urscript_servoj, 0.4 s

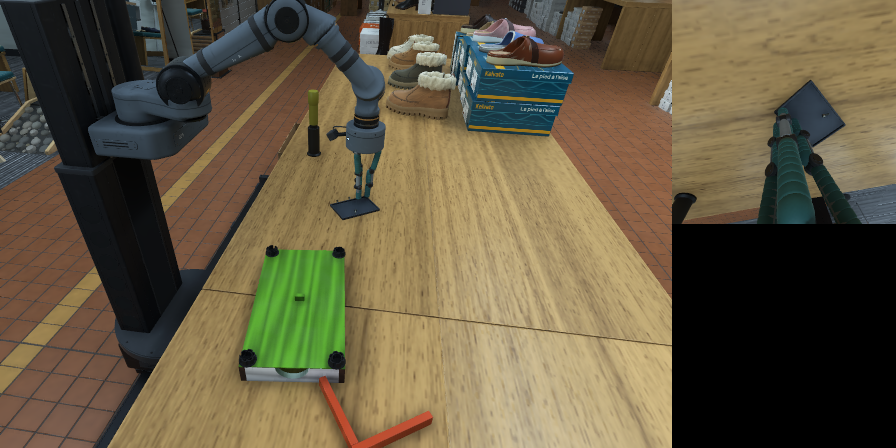R joints 18 -28 53 84 -14 51 -37, 636 27 25, 0 0 -100, 56 -83 0, 16. Torso joints 704. Base. Camera 695 -981 610, -11 82 -57, 99 14 2
servoj([0.3180, -0.4968, 0.9240, 1.4624, -0.2409, 0.8862, -0.6542])
rq_move(223)
set_torso([0.704])
set_base([0.000, 0.000, 0.0000])

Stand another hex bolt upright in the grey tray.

servoj([0.3173, -0.4925, 0.9322, 1.4530, -0.2397, 0.8888, -0.6595])
set_base([0.000, 0.000, 0.0002])
